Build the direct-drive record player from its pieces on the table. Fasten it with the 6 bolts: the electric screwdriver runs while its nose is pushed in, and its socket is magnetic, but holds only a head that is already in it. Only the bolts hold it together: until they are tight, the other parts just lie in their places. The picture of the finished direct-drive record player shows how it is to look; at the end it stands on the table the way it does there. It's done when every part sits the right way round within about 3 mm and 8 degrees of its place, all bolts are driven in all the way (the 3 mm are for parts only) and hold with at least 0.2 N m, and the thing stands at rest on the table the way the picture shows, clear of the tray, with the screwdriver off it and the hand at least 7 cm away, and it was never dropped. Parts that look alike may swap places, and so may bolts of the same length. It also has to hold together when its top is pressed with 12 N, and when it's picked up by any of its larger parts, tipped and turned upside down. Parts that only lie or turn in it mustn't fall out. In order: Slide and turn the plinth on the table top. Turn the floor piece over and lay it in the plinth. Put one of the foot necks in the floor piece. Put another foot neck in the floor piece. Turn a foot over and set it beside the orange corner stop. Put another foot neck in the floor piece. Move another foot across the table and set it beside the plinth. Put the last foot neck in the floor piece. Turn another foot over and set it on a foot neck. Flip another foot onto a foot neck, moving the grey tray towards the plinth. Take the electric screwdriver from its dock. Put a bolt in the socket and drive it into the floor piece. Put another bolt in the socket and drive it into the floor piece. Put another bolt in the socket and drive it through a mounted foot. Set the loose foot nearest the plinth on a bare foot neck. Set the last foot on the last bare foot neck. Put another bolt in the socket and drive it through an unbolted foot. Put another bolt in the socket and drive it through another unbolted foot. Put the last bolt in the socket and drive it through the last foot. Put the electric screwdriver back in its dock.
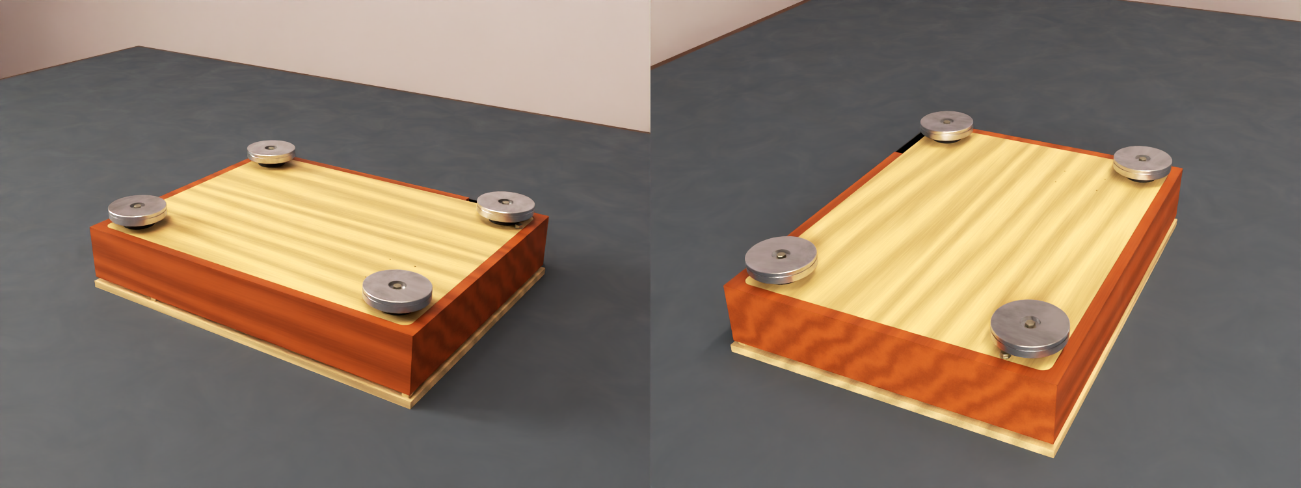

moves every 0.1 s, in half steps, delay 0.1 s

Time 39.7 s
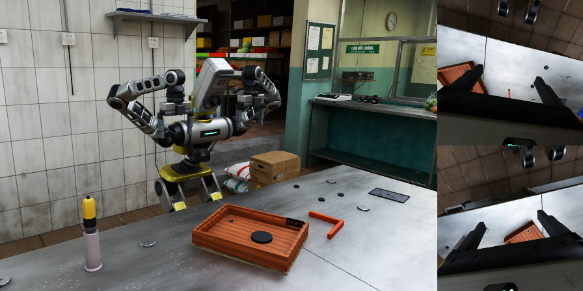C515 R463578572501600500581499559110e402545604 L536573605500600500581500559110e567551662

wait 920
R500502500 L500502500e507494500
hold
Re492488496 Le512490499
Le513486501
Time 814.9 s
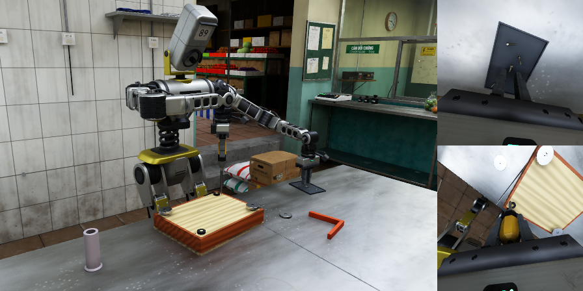C515 R508596572500600500499500400031e451543527 L608645631500600500417500445018e565581689

R496498501
R498498497
hold
R502498499
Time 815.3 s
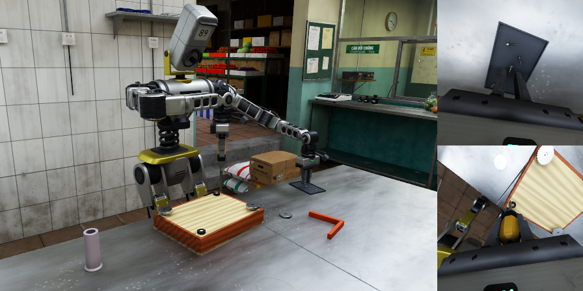C515 R507596571500600500499500400031e450543527 L608645631500600500417500445018e565581689

R502498503
hold
R498500501
hold
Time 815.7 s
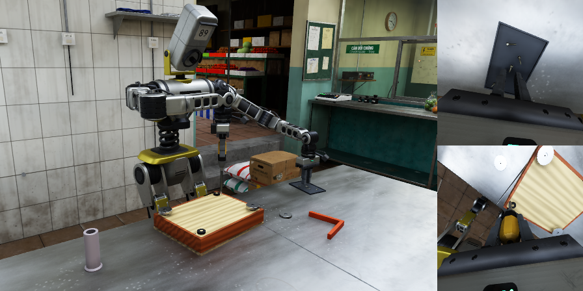C515 R508596572500600500499500400031e451543527 L608645631500600500417500445018e565581689

R499498498
hold
R502500499
R500502500
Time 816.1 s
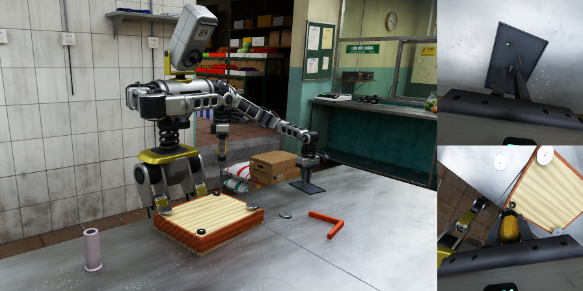C515 R507596571500600500499500400031e450543527 L608645631500600500417500445018e565581689

hold
hold
hold
hold
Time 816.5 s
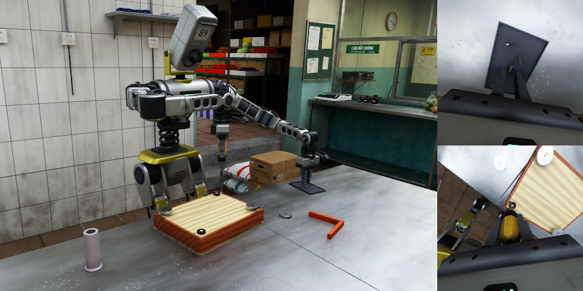C515 R507596571501600500499500400031e450543527 L608645631500600500417500445018e565581689

hold
hold
hold
hold
hold
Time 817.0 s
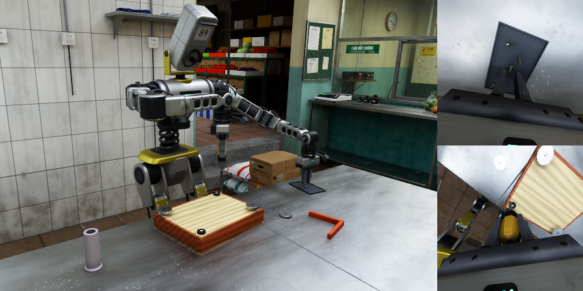C515 R507596571501600500499500400031e450543527 L608645631500600500417500445018e565581689

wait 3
R500500500
R500502500
R499504498
R497504499
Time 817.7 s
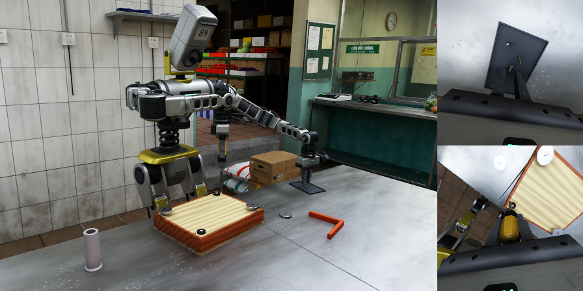C515 R508597571501600500499500400031e450543527 L608645631500600500417500445018e565581689

R498504501
R500502500499500503500
R500502500
R500502500
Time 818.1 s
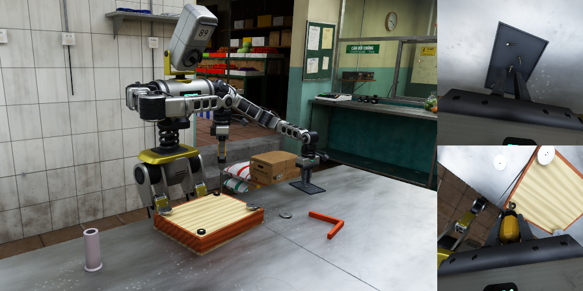C515 R508598571500600500499500400031e450544527 L608645631500600500417500445018e565581689

R498502501
hold
hold
hold
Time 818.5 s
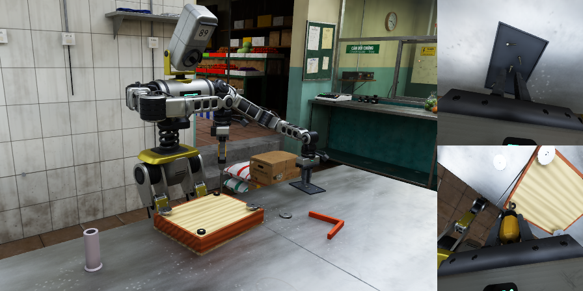C515 R508598571501600500499500400031e450544527 L608645631500600500417500445018e565581689

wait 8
R499502498
hold
R497504499
R497506499
hold
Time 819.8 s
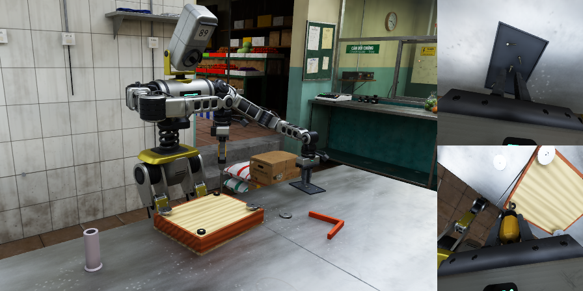C515 R507598571501600500499500400031e450544527 L608645632500600500417500445018e565581689

R500506500
R498506501
hold
R497506499
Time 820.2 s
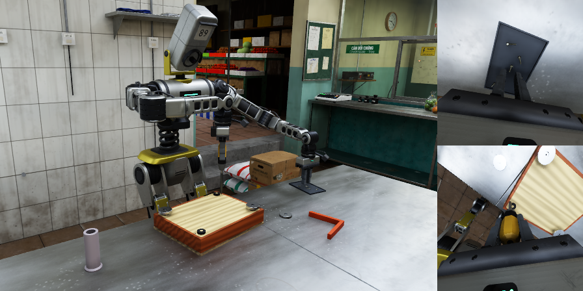C515 R508599571501600500499500400031e450544527 L608645632500600500417500445018e565581689

hold
hold
R498506501
hold
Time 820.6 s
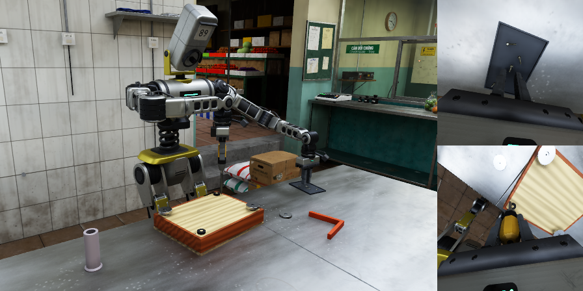C515 R508599571501600500499500400031e450544527 L608645632500600500417500445018e565581689

hold
R497508499
hold
hold
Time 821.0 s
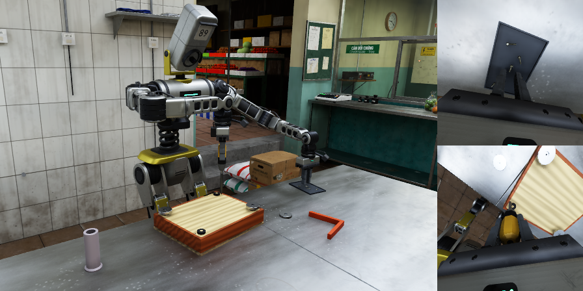C515 R508599571501600500499500400031e450544527 L608645632500600500417500445018e565581689

hold
hold
hold
hold
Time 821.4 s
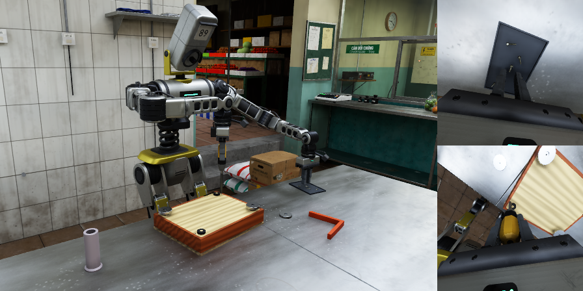C515 R508599571501600500499500400031e450544527 L608645632500600500417500445018e565581689

hold
hold
hold
hold
